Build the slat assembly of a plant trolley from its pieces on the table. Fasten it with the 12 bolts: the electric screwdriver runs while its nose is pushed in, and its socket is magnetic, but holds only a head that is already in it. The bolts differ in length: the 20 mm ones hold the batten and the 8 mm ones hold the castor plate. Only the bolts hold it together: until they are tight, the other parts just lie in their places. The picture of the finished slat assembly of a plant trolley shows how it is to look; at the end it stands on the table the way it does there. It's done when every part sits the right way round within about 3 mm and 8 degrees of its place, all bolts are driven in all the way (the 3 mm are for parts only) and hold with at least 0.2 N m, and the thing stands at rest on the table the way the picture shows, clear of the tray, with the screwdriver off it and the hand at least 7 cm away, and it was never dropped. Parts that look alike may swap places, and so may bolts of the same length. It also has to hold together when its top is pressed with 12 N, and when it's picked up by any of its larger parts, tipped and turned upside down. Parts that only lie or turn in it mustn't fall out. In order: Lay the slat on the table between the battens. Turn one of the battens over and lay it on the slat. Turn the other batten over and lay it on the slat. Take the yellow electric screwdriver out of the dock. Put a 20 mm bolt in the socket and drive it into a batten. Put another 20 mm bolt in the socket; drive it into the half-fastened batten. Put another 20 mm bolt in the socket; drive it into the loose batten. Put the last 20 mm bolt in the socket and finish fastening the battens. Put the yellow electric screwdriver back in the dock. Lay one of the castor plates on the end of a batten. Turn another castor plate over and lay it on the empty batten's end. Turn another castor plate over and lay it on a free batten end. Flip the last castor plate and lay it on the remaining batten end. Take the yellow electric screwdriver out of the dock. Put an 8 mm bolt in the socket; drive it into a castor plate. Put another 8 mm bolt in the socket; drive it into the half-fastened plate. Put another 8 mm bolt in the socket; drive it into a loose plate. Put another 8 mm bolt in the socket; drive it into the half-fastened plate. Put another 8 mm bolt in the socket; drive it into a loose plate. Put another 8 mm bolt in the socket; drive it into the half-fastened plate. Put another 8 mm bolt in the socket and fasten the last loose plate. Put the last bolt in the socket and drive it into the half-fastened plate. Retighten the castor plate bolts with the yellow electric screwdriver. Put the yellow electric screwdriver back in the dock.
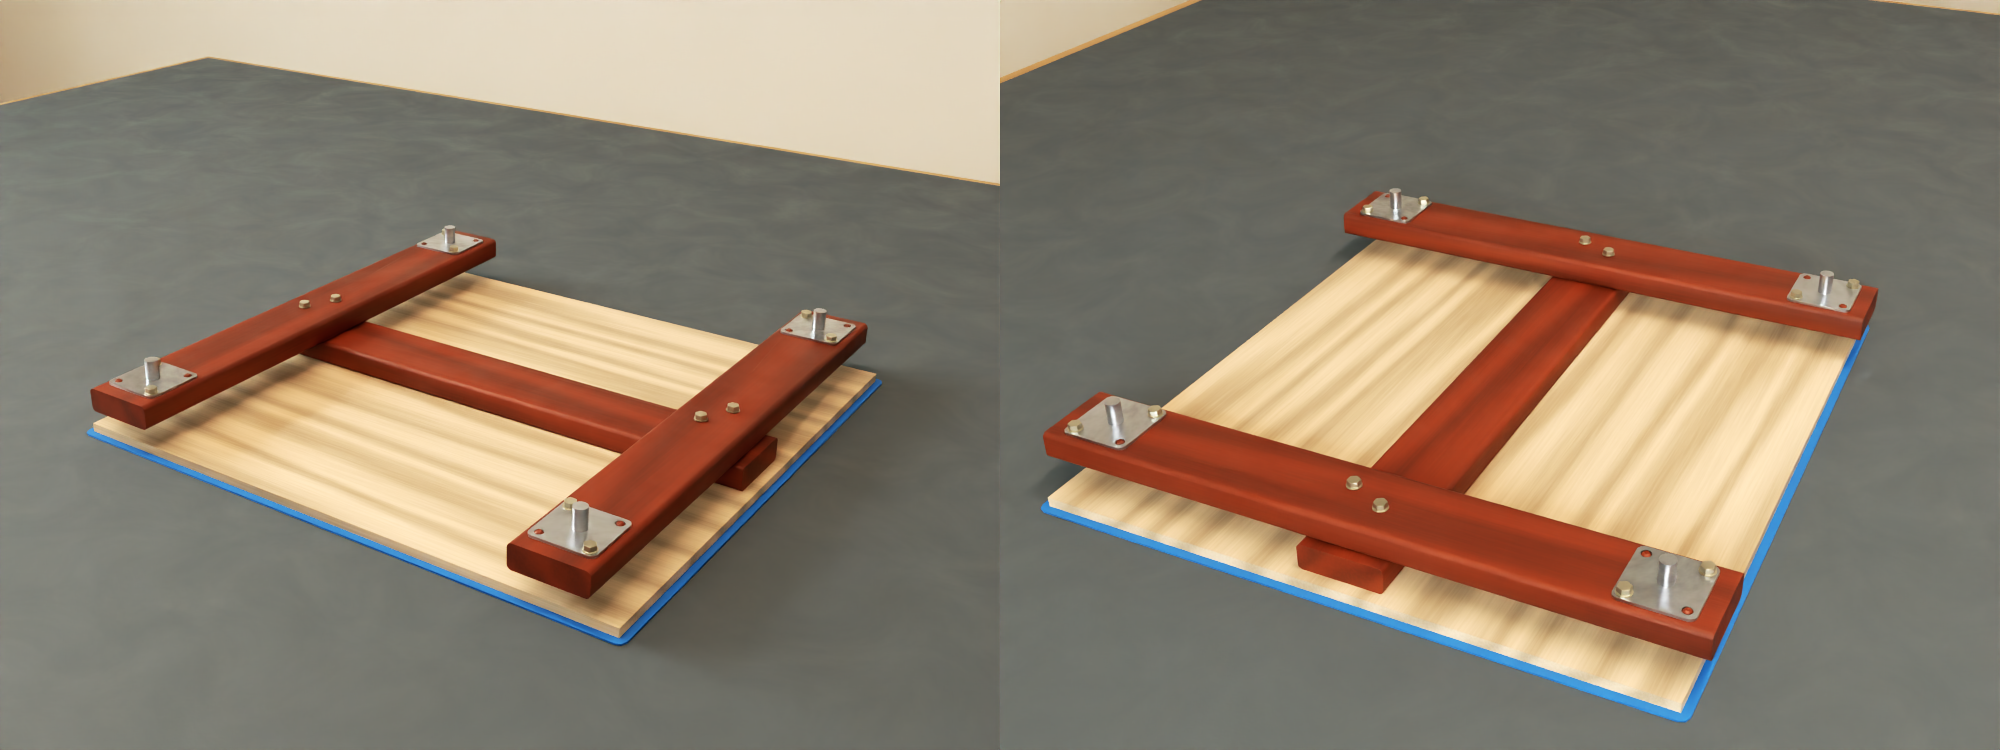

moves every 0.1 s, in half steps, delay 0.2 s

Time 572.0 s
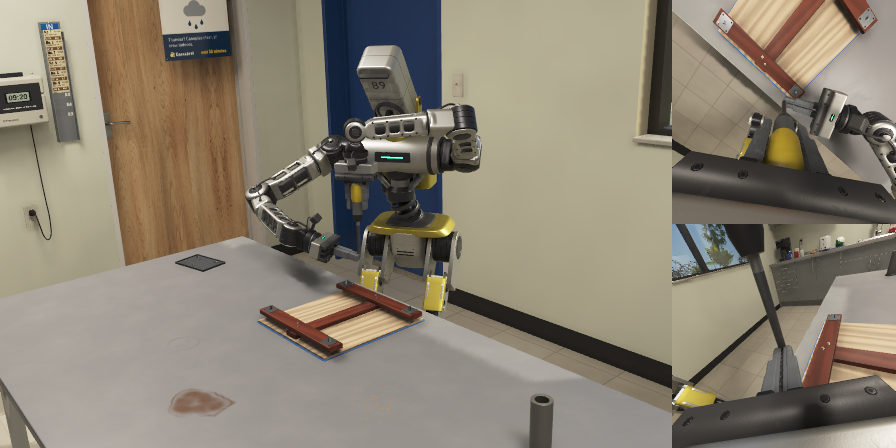C517 R506667713590524463462500408001e429642799 L506631713499600500408499538034e579575718

hold
hold
hold
hold
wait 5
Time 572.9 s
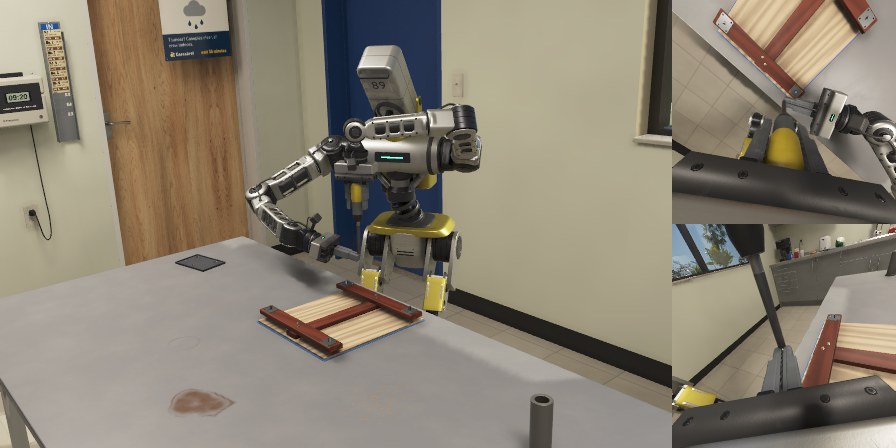C517 R506667713590524463462500408001e429642799 L506631713499600500408499538034e579575718

hold
hold
hold
hold
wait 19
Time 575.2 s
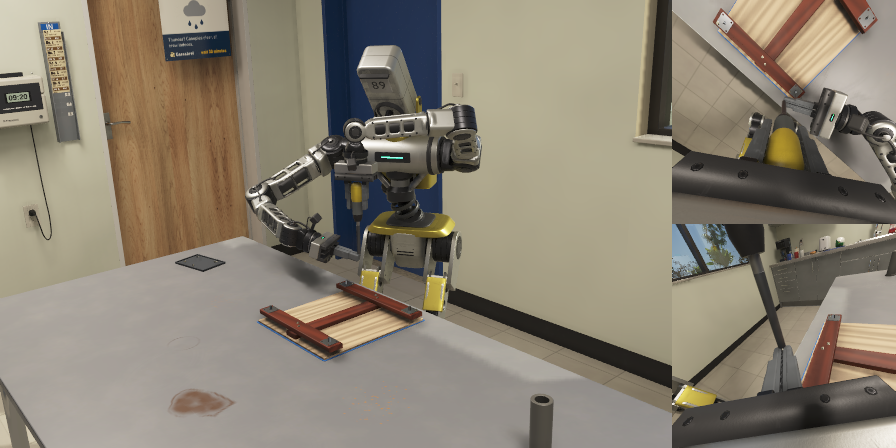C517 R506667713590524463462500408001e429642799 L506631713499600500408499538034e579575718

hold
hold
hold
hold
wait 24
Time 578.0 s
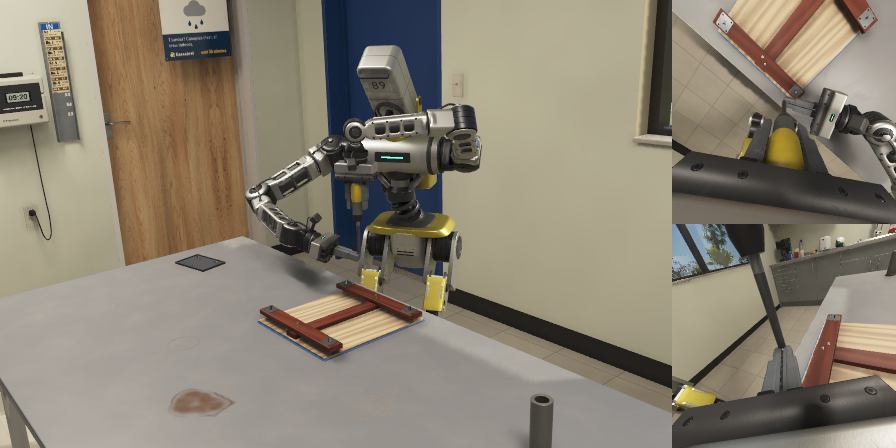C517 R506667713590524463462500408001e429642799 L506631713499600500408499539034e579575718

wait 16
R500498500499500498514 L500502500
R500498500499500498510 L500498500
L500496500
hold
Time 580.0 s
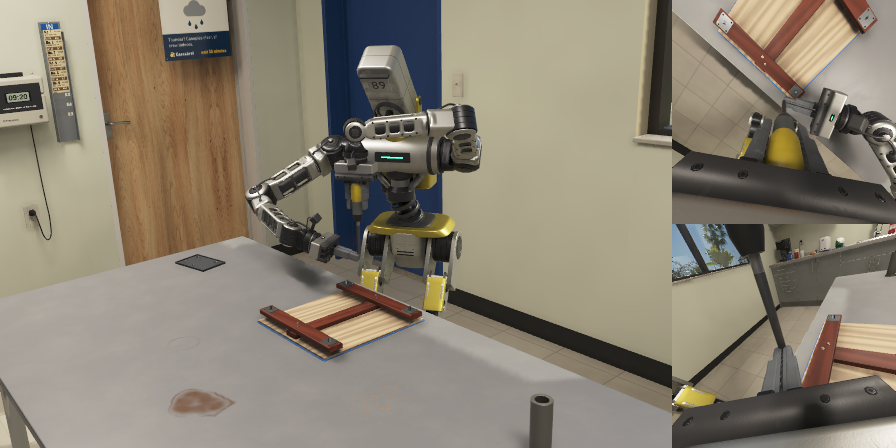C517 R506667713590524463462500408001e429642799 L506631713499600500408499538034e579575718

R498500501
R491500504
R480498510
R464498521508502501500
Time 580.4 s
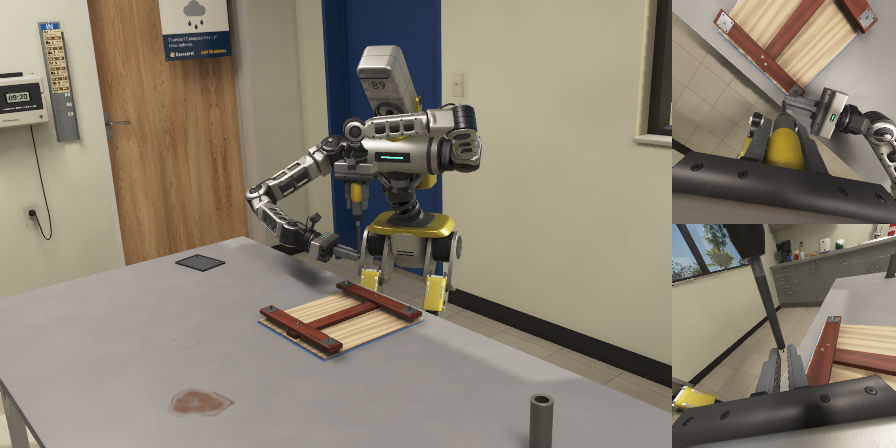C517 R506666713590523462462499408011e429642799 L506630713499600500408499539034e579575718

R449500532520504503500
R434504545534508505500
R425512557546514509500e467438554
R420514563551518510500 L505500494
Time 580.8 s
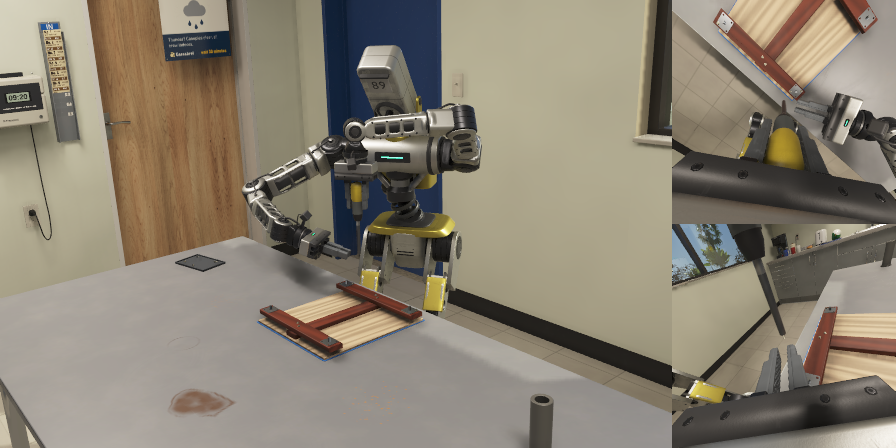C517 R497666718589528463459508409011e426639804 L506630713499600500408499539034e579575718

R421514565551518510500 L511502482
R421516565551520510500 L520508463
R419516562550524511500 L530512446
R419516562548526512500 L535518433
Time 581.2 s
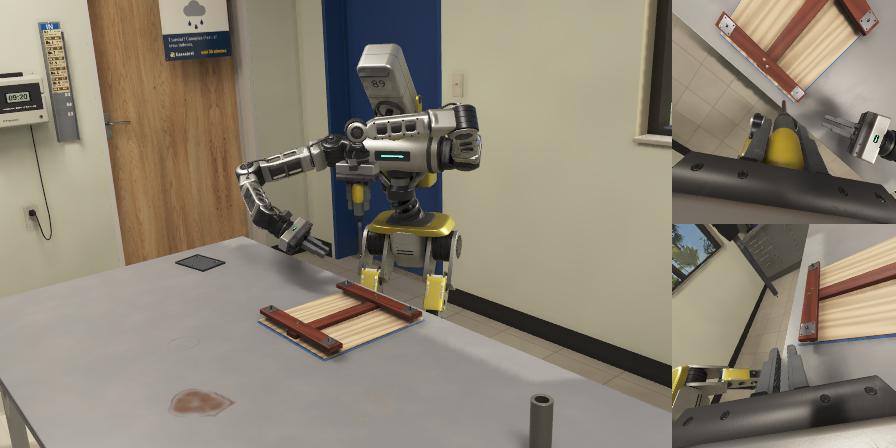C517 R480669731581547466447536423011e420627817 L508631710499600500408499539034e579575717

R419516562548528512500 L538520423
R420516563547530513500 L540520422
R418516564545532514500 L542518422
R418514564542534514500 L544516421
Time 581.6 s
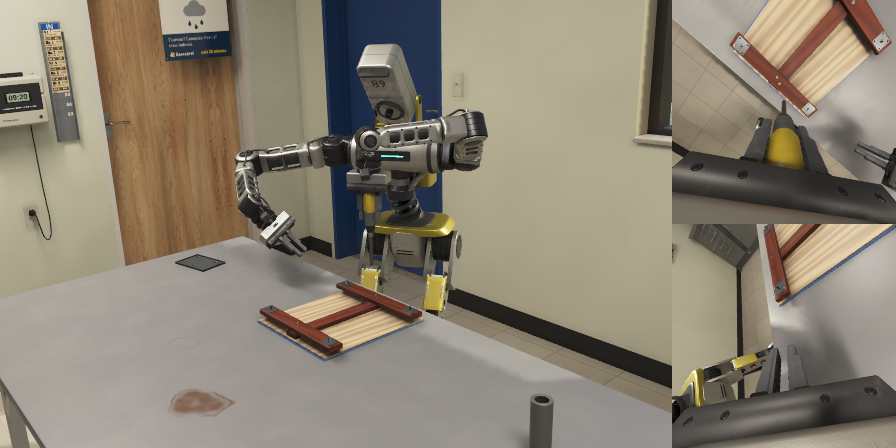C517 R463672744570565470430553452011e418619829 L515635695499600500408499539034e585579714

R416512561541536515500 L544514421
R416512561539538516500 L544514421
R418512560537540517500 L542516422
R418510560535542517500 L541520428497500500500
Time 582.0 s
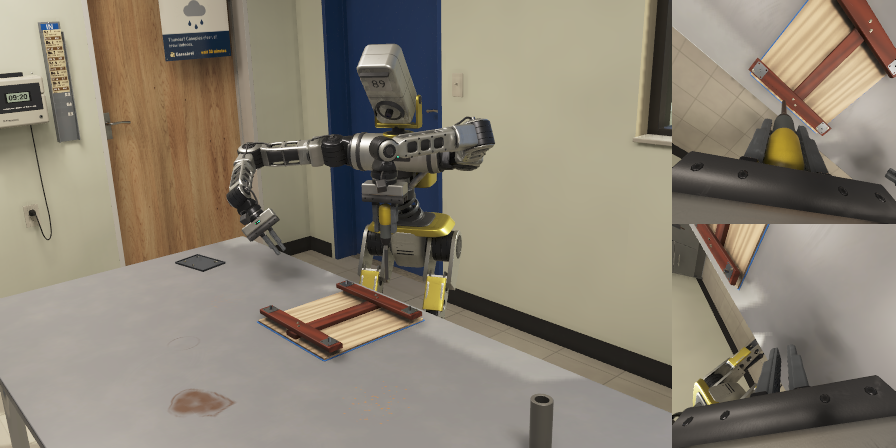C517 R445675758555580477417554490011e419614840 L524639678499600500408499539034e589584712

R416510558533542518500 L535522435
R416512558531542519500 L521524458
R415514560530544520500 L507524483
R415512560525546521500 L500514497
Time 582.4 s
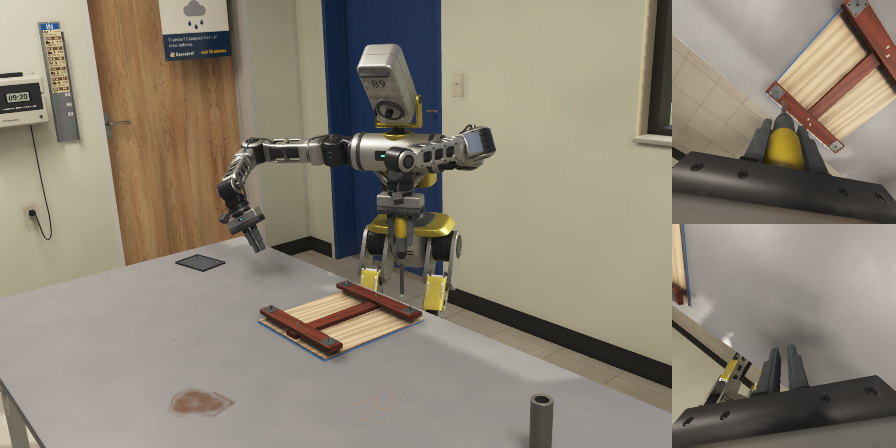C517 R427677771538591484413541529011e421611848 L532643664499600499408500539034e589589710

R416510561524546522500e510500525 L498504501
R416510561522546524500 Le495496504
R419512562519546523500
R422516559515544524500 L500494500
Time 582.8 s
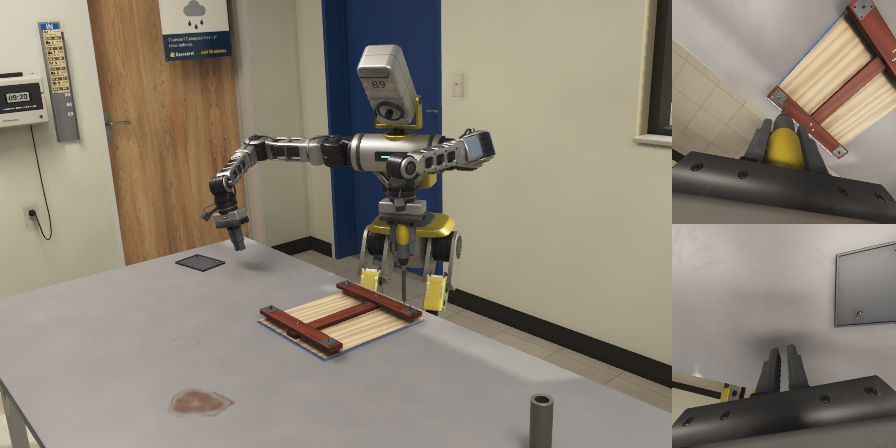C517 R409680784519598492424520563011e423610853 L533647663499600499408500539034e588591709

R430524553514540522500
R453528534508528514500
R478530514503512508500
R494522502
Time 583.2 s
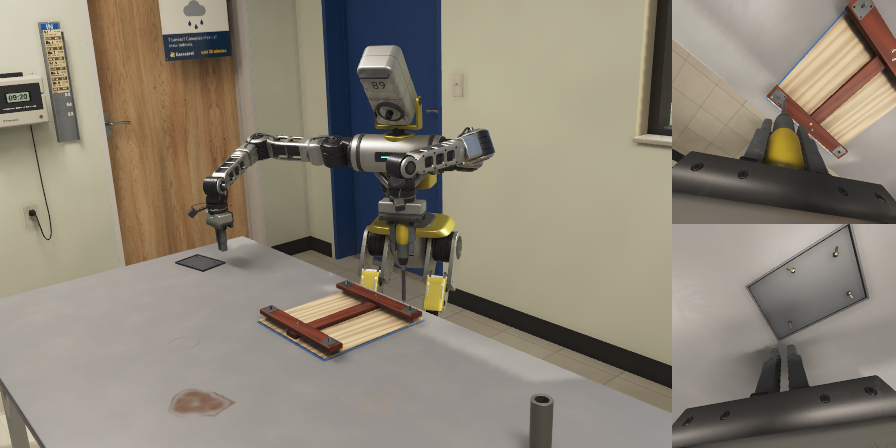C517 R393684795502600500446501584011e425609857 L533646663499600499408500539034e588590710

hold
hold
hold
hold
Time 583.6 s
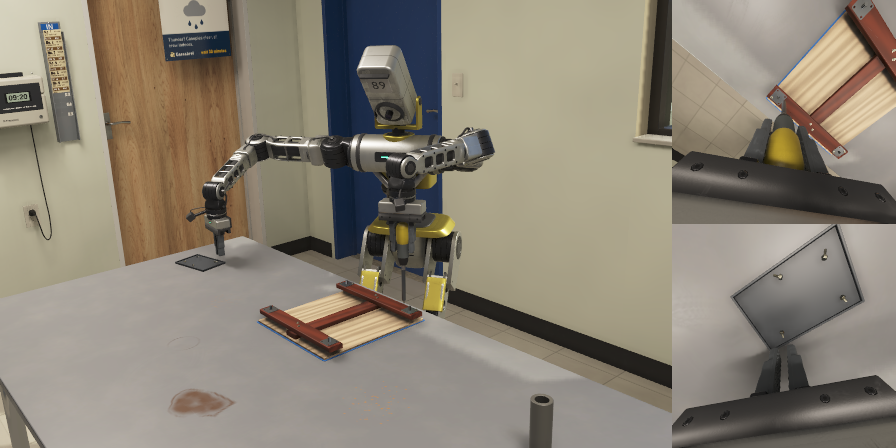C517 R392688796500600500448500586011e425609856 L533646663499600499408500539034e588590710

hold
hold
hold
hold
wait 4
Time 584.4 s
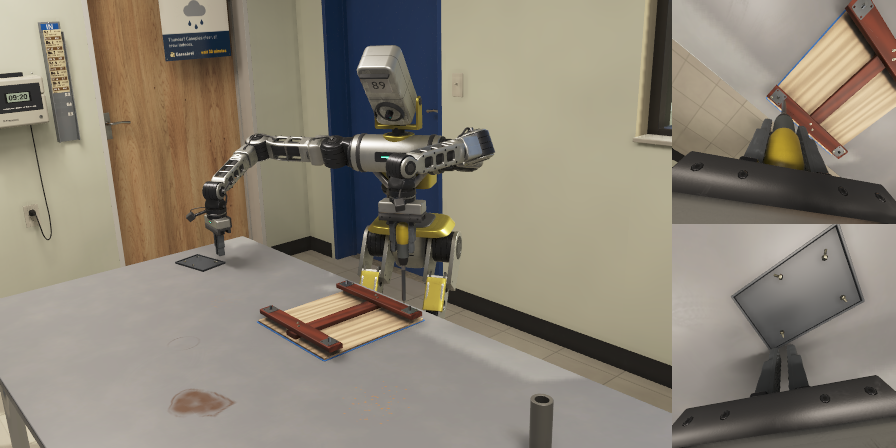C517 R392687796500600500448500585011e425609856 L533646663499600499408500539034e588590710

hold
hold
hold
hold
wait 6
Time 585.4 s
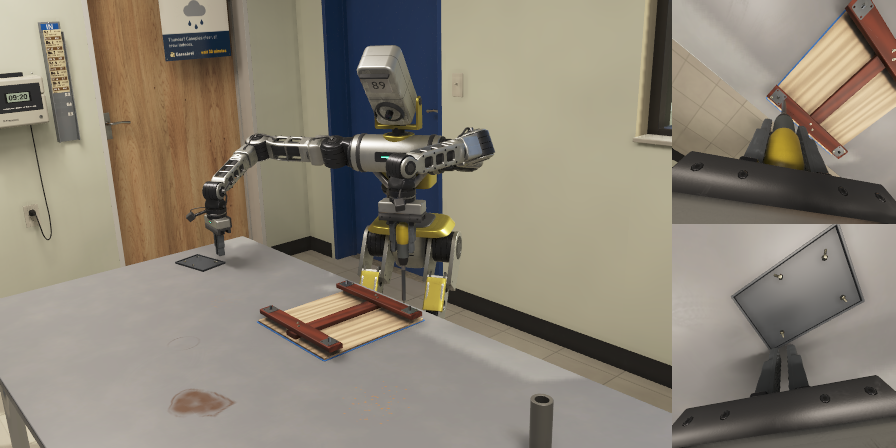C517 R392687796500600500448500585011e425609856 L533646663499600499408500539034e588590710

hold
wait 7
L499500498
L497506492
L497512490
